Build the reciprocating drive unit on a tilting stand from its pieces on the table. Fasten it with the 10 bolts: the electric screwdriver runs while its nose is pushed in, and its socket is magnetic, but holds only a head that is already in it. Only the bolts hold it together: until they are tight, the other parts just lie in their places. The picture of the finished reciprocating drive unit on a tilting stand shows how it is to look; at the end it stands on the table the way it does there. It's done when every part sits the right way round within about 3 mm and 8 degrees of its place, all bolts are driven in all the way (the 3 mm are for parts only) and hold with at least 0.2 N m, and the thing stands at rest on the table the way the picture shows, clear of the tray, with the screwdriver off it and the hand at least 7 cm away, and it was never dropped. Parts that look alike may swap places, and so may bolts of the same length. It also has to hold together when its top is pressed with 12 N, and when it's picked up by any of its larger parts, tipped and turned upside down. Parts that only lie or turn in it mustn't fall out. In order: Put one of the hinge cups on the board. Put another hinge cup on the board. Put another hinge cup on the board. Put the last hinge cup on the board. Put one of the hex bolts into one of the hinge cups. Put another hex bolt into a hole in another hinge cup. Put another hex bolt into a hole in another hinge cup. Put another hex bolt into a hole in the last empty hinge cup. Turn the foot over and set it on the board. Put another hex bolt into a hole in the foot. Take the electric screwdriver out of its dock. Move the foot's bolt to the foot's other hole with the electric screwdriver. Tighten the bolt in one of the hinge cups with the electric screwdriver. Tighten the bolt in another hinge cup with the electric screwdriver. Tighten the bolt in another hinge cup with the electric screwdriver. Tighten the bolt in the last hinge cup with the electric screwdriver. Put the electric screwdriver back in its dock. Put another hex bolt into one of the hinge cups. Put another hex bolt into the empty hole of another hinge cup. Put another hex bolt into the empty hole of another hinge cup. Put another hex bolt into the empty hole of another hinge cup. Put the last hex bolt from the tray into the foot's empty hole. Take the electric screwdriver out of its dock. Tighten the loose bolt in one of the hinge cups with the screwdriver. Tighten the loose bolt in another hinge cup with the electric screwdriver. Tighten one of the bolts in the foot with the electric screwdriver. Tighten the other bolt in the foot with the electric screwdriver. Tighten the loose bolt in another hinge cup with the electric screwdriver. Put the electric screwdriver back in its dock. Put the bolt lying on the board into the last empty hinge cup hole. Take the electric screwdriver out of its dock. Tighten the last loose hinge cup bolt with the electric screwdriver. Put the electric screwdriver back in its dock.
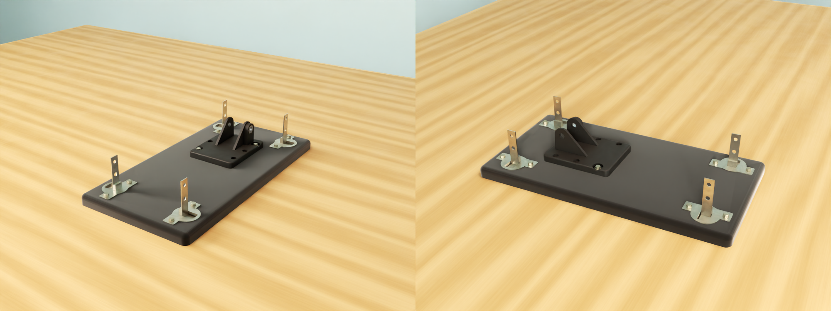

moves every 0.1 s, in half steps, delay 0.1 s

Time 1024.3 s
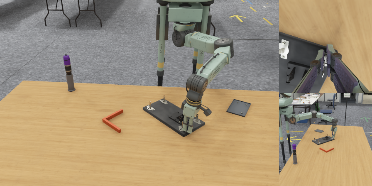C531 R558690490494600506446502416004e610619562

hold
hold
R498506500
hold
R500504500
hold
R500506500
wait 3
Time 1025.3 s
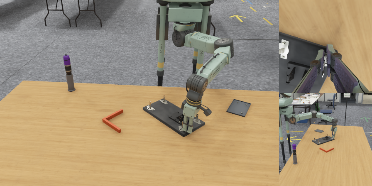C531 R558690490494600506446502416004e610619562

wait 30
R500504500
hold
hold
R500502500500500500514
R500502500500500500504
hold
R500498500
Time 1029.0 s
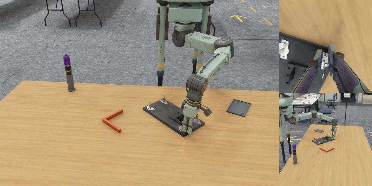C531 R558690490494600506446502416009e610619562

R500490500e496488499
R500478498
R502460499
R502438499
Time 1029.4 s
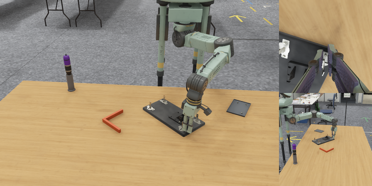C531 R558686489494600506446501416010e610617562

R507428504500496500505e502462507
R519436515500488498500
R538456530503474497500
R559482545503458497496
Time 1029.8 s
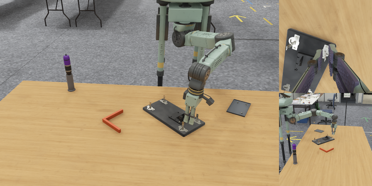C531 R561674491494600506451502413015e614609566

R576500558501446496500e574470557
R582510568501440496500
R585514572503436495500
R584516570503436497500e565474572
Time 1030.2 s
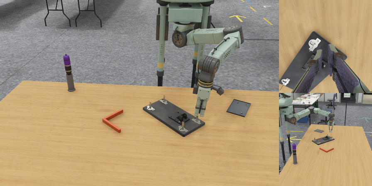C531 R578675505495600504493503400012e630604579

R583516566503436497500e560480573
R584512568503434497500e564500575
R584508568503436497500
R586510569501438496500e554500583
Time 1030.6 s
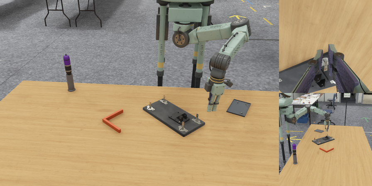C531 R596677519496600503538504408012e643602595

R590512570501438496500e553512587
R591514572501436496500
R593514572501434496500
R588514571501436496500
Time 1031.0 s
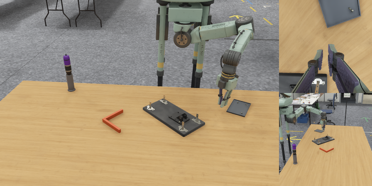C531 R612679531498600501571503429012e653603614

R584514568500438498500
R581510565500438498500e522514586
R579510565500438498500
R569512556500444498500
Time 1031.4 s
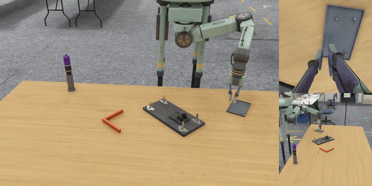C531 R629682545499600500594501467012e657604632

R560518548500454498500
R537524532500472498500
R518528519500486498500
R504522507
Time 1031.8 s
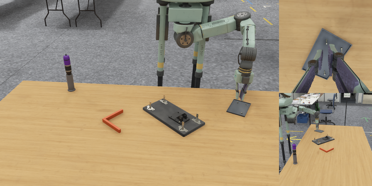C531 R640686554500600500600500495012e658605640

R501514504
R500506500500500500500
R500502500
hold
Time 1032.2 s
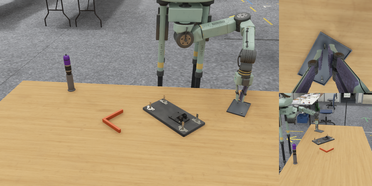C531 R640688554500600500600500496012e659606640

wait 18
R500502500
R500508500500504500500
R498516500500506500500
R498520500500508500500
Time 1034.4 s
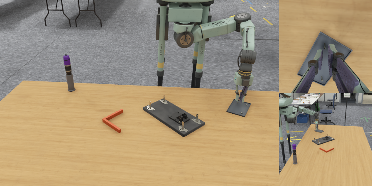C531 R640689554500600500600500494012e659607640

R498520500500506500500
R498514500e501502494
R498508500
R498504500
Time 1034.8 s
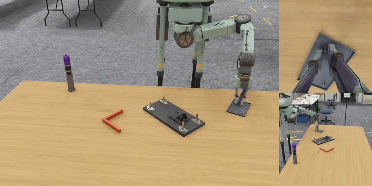C531 R640693554500600500600500491012e659608639

hold
hold
R500500500500500500488
hold
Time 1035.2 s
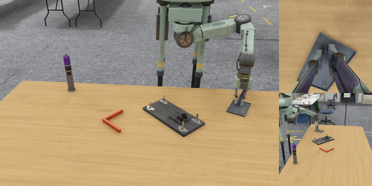C531 R640693554500600500600500491011e659608639

hold
hold
hold
hold
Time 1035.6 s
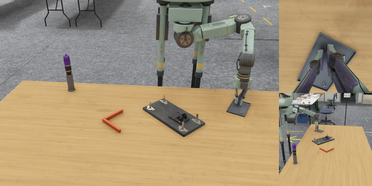C531 R640693554500600500600500491006e659608639

hold
hold
hold
hold
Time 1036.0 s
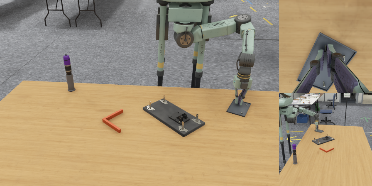C531 R640693554500600500600500491006e659608639

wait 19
R502498500
R502494500
R500480500500502500500
R496464501
R480452499500514500500
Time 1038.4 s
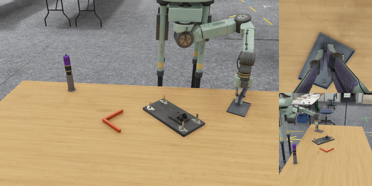C531 R640689554500600500599500490006e659607640

R458450496502528500500e492472492
R432458492502544500500
R412464491502558500500
R403470491500566500500e495488462
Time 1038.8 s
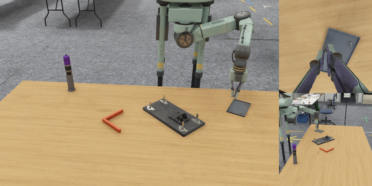C531 R625680553501600501590500457006e657603636

R404470487500568500500
R401466484500568502500
R399468483501568502500e488494439
R400476488502566500500
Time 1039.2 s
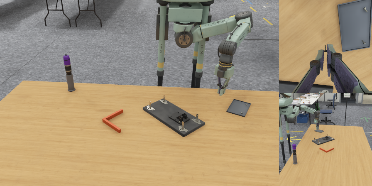C531 R604673550500600501559500419006e655601626

R398484489500566500500
R398492489500566502500e479506425
R396496487500566502500
R390496485500568502500e466506411
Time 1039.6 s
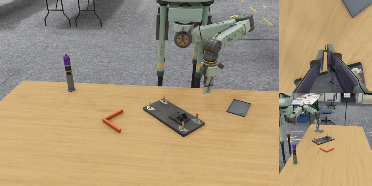C531 R583671548501600500516500401005e651601610

R390498487500568500500
R392500488500568500500e452508410
R396500487500566502500
R396500487500566502500e442512416
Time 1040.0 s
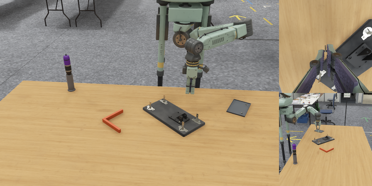C531 R563671546501600500473500404005e641603591

R394500486500566502500
R392502488500568500500e427510418
R394500488500568500500
R399498485500566502500e422510433
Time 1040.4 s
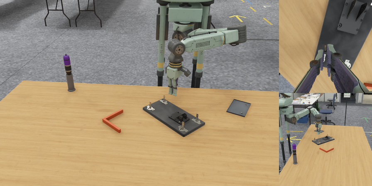C531 R539671543501600501427501431005e626606574

R399498483500568502500
R399500485500566502500
R398504489498566501500e412514449
R393510490498568501500
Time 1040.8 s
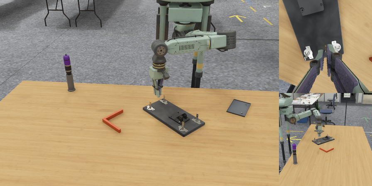C531 R518671541501600500404501472005e608609563

R393516490498568501500
R396522487500568502500e404524464
R397526485500568500500
R401528486498566501500
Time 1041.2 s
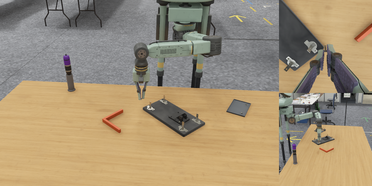C531 R496676539501600501402501520005e587614555

R400528488498568501500e405526485
R406528489500564502500
R416526490500556502500
R440530491500540502500e443518498
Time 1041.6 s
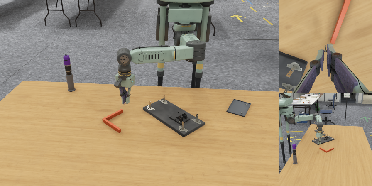C531 R477682537500600501420500560005e568619553

R470532495498520501500
R492528498498508501500
R500520498
R502510499
